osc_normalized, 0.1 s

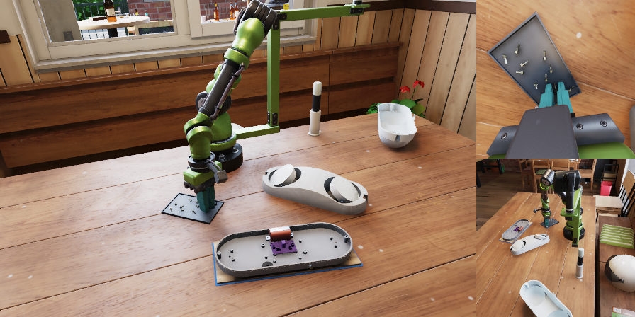R 251 -96 15, 1 0 -100, -50 86 0, 12. Camera 967 -203 556, -84 24 -49, 30 95 -5

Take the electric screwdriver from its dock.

[0.004, 0.005, 0.025, 0.000, 0.000, 0.000, 0.75]
